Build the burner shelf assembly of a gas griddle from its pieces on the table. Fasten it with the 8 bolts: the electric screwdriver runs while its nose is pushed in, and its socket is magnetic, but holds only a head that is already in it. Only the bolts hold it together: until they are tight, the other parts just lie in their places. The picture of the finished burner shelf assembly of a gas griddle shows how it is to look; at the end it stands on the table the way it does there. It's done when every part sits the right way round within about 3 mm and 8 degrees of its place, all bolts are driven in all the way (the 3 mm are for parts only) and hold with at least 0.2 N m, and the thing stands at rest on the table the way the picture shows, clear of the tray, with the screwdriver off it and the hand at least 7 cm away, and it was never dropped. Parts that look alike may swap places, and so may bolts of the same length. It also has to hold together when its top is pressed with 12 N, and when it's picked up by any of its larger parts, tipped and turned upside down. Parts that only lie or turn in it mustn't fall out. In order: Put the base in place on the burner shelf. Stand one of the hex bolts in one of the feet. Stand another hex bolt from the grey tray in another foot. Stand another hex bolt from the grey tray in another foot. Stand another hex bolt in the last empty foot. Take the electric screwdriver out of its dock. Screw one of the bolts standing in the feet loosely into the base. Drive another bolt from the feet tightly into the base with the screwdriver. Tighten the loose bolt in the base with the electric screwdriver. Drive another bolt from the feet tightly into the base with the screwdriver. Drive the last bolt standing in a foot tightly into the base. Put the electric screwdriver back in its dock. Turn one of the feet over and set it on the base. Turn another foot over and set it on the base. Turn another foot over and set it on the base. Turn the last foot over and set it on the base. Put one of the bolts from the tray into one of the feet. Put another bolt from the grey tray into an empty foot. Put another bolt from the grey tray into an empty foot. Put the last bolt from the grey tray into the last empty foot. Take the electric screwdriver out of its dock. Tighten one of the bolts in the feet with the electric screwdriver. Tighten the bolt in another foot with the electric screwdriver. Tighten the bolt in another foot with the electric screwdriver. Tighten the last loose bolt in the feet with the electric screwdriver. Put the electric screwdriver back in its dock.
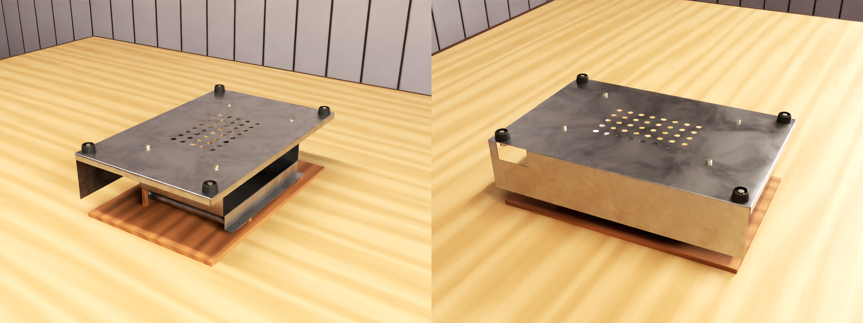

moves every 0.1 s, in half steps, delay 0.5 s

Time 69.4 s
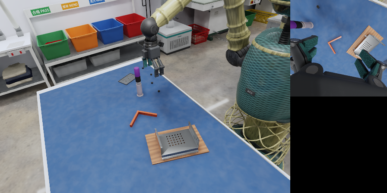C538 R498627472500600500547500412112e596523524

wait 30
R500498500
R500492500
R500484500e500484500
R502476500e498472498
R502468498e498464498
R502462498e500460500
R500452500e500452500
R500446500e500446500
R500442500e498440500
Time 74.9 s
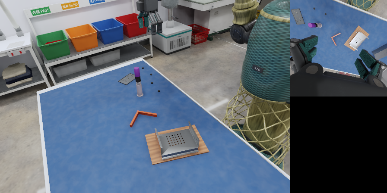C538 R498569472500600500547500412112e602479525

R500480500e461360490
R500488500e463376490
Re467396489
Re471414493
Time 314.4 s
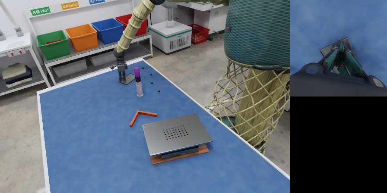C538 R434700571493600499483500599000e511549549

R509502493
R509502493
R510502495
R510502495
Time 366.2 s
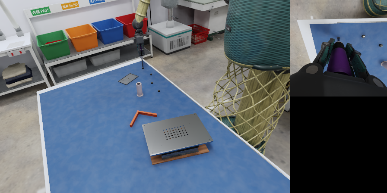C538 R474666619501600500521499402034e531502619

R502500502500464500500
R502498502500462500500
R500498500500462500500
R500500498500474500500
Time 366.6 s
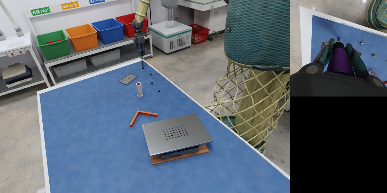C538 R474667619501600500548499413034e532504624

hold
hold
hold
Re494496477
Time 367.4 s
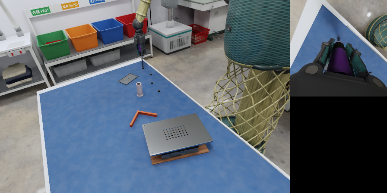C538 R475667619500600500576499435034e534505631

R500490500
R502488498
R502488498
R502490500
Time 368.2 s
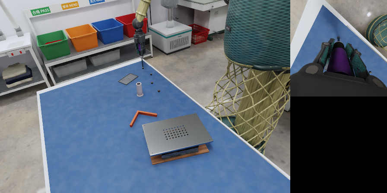C538 R475665619500600499576499435034e534504628

R497470490
R497472490
R499482492
R500492496
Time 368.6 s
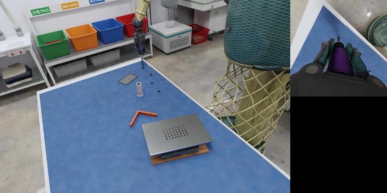C538 R474664619501600499576499435034e535502628

hold
hold
hold
hold
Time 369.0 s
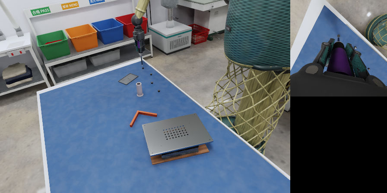C538 R473658617500600500576499435034e537499627

hold
hold
hold
hold
hold
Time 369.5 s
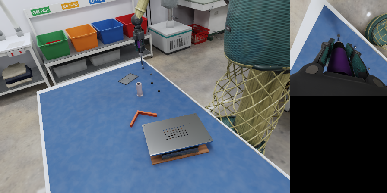C538 R473658617500600500576499435034e537499627

hold
hold
hold
hold
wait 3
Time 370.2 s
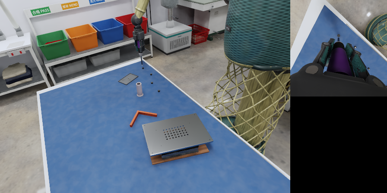C538 R473658617500600500576499435034e537499627

hold
hold
hold
hold
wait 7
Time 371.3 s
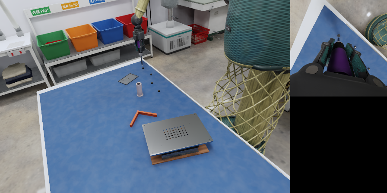C538 R473658617500600500576499435034e537499627

hold
hold
hold
hold
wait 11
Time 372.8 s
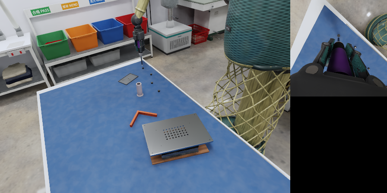C538 R473658617500600500576499435034e537499627

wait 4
R502492498
R502480498
R502468500
R500460500
R500466500
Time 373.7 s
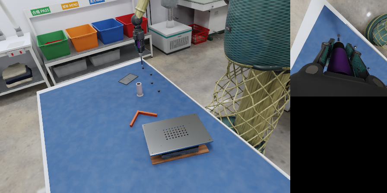C538 R473658617500600500576499435034e537499627

R500480500
hold
hold
hold
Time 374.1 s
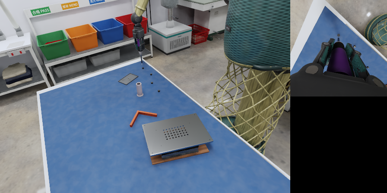C538 R473654617500600500576499435034e539496627

R502496498
hold
R499496494502498500500 B500500506
R490496477502496500500 B500500520
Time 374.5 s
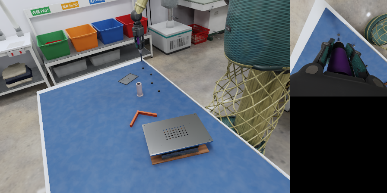C538 R473651617501600500576499435034e541494628

R476496444500492500500 B500500537
R468496417500488500500 B500500551
R471496410502488500500 B500500559
R483494429502492502500 B500500558
R497494468500496502500 B500500552
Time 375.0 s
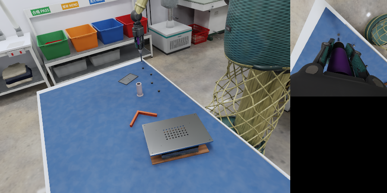C538 R473651616500600500577499436034e540494626

R506494518498502500500 B500500538
R510496559498508500500 B500500520
R513498587498512500500
R515498589498512500500
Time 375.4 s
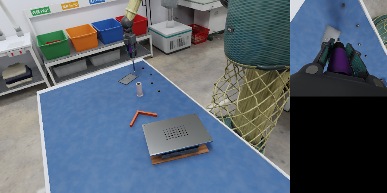C538 R458651574501600500589499454034e523495599

R512496565500508500500
R505496534502504500500
R503496512502502500500
hold
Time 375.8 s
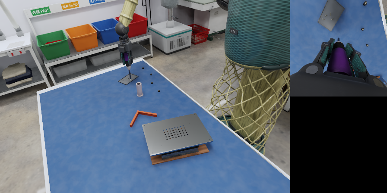C538 R454651551500600501593500464034e516495583

hold
R500496500
hold
hold
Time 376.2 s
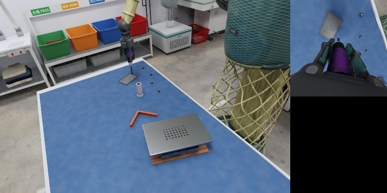C538 R456651565500600500591500458034e518494592

hold
R502496500
hold
hold
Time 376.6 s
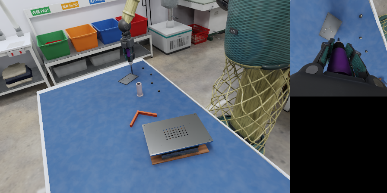C538 R456651566500600500591500458034e518494592

hold
hold
hold
hold
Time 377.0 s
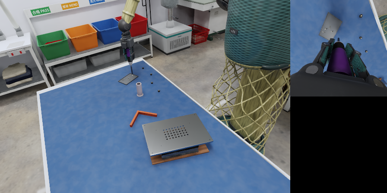C538 R456651566500600500591500458034e518494592

hold
hold
hold
hold
hold
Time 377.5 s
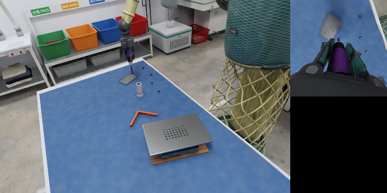C538 R456651566500600500591500458034e518494592

hold
hold
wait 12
R501494490
R499490468500498500500
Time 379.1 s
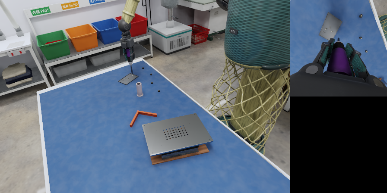C538 R456651566500600500591500458034e518494592

R497486444500494500500
R496482422500488500500
R497478406500478500500
R496476398500466500500
R492474394500456500500
R492474396498446500500
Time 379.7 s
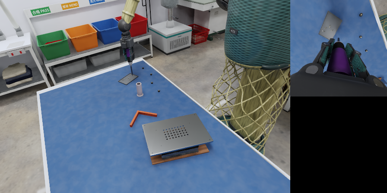C538 R456650562501600500591500459034e518493588

R494474396498440500500
R494476398498438500500
R494476396498438500500
R494476396498438500500
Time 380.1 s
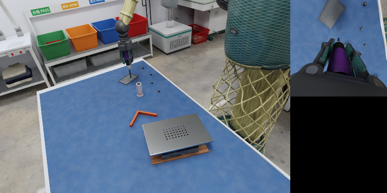C538 R455646544501600501597500474034e517493580

R496476396498438500500
R504480395498438500500
R514484396498438500500
R524486399498438500500
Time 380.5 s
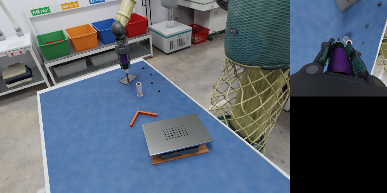C538 R453641521501600501598499518034e515496574

R532488400498438500500e491524465
R541492404498438500500
R547496407498438500500
R554498412498438500500
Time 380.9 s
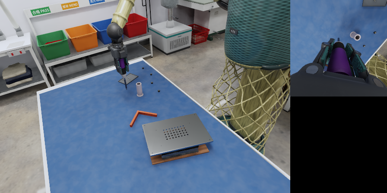C538 R452637498501600500579499561034e512501567

R560500414498438500500
R562500414498440500500
R564502413500440500500e497524454
R562502414500440500500
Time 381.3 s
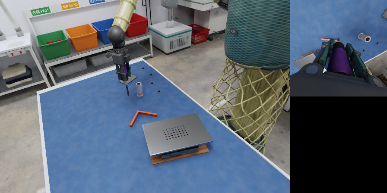C538 R458635477501600500542499591034e510506558

R562504414498444500500
R562502416498452500500
R562500416498462500500
R560502418500472500500
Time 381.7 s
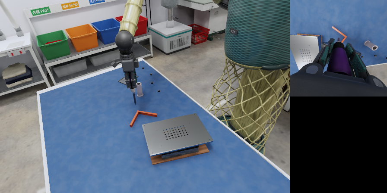C538 R471636457501600500496500600034e510510548

R555504424500482500500e514520440
R546502435
R534504454498498500500
R520508474
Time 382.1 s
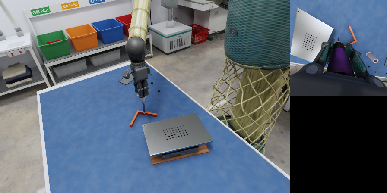C538 R484637438500600500455500589034e510515537

R511510487
R504506496
hold
hold
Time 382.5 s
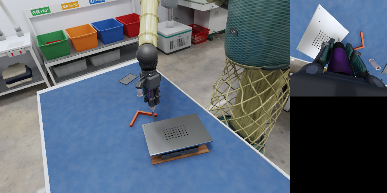C538 R496638422500600501443500582034e514519524

hold
hold
hold
Re505492493
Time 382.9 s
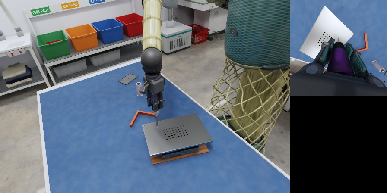C538 R498640418500600500442500582034e515521520

Re522476480
Re535464468
Re539462464
Re539462464
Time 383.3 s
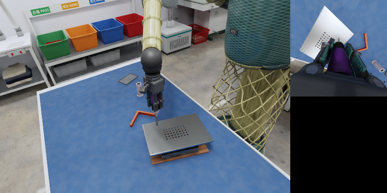C538 R498640418500600500442500582034e515520520

Re528476475
hold
hold
hold
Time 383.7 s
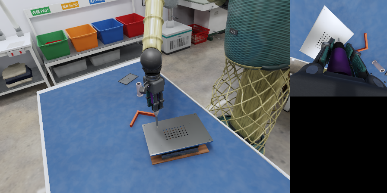C538 R498641418501600500442501582034e519516516

hold
hold
hold
hold
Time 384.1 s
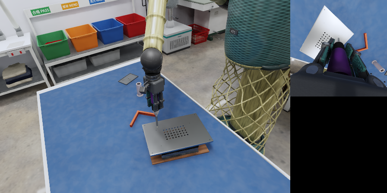C538 R498640418500600500442500582034e524511511

hold
hold
hold
hold
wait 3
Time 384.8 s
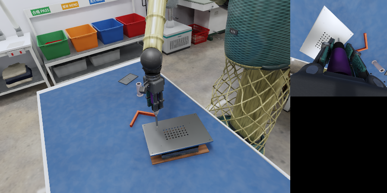C538 R498640418500600500442500582034e524511511

R500500498
R495506494
R493512493
R495512490
R497506494500500502500
R500500498
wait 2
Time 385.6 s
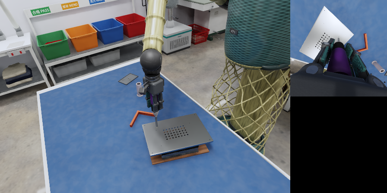C538 R498642417500600500442500582034e524512511

hold
hold
hold
hold
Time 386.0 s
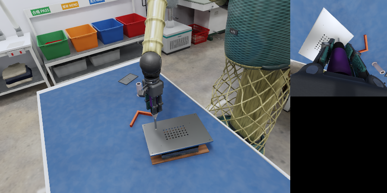C538 R497643416500600500442500582034e524514509

R500500500
R502502500
hold
R502500502
R500500502
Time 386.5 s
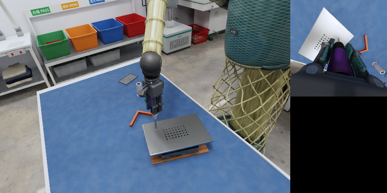C538 R497643416500600500442500582034e524514509

R498500502
R498500500
R500500498
R502500498
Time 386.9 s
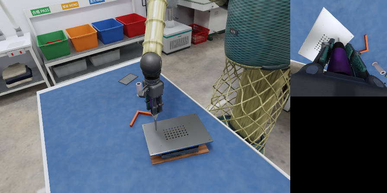C538 R497644416500600500442500582034e524514509

R502500500
R502500500
R502500502
R500500502
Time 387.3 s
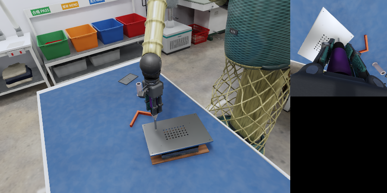C538 R497645416500600500442500582034e524515509

R500500502
R500502500
hold
R500500500
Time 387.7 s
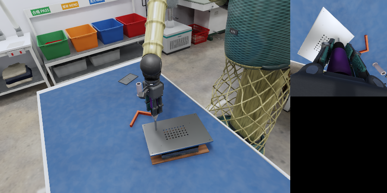C538 R497646416500600500442500582034e524515508

hold
hold
hold
hold
hold
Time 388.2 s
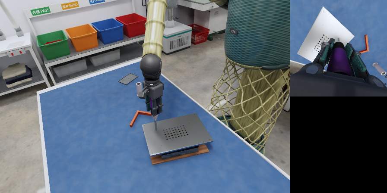C538 R497646416500600500442500582034e524516508

hold
Re505498491
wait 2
R502500500
hold
R502500502
hold
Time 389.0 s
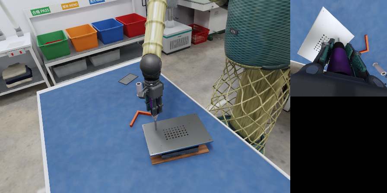C538 R497646416500600500442500582034e524515508

R498500502
hold
R496498500
R498498498
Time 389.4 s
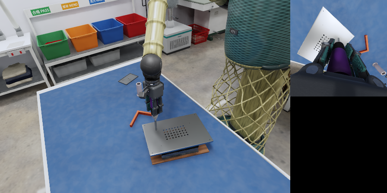C538 R497646416499600500442500582034e524515508

R500500496
R504500496
R504498498
R504498500
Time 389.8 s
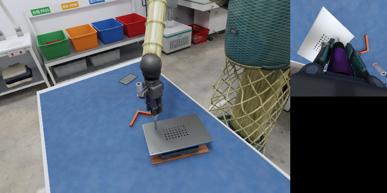C538 R497646416500600500442500582034e524515508

R502500502
R502500504
R500500504500500498500
R498500502
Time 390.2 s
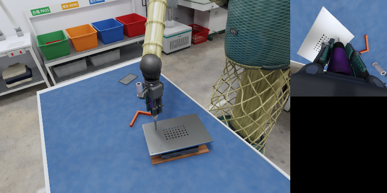C538 R497646416500600501442499582034e524515507

R498500500
R500500498
hold
hold
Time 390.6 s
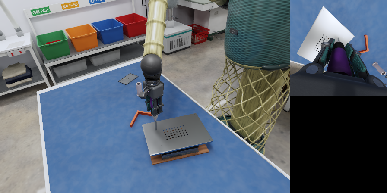C538 R497646416499600500442500582034e525514508

hold
hold
hold
hold
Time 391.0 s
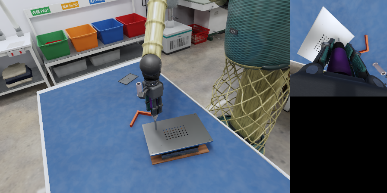C538 R497646416500600500442500582034e524515508

hold
hold
hold
R502504500
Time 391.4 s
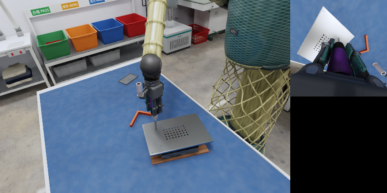C538 R497646416500600500442500582034e524515508

hold
R502506500
R500506500
hold
R500506500
hold
R502506500
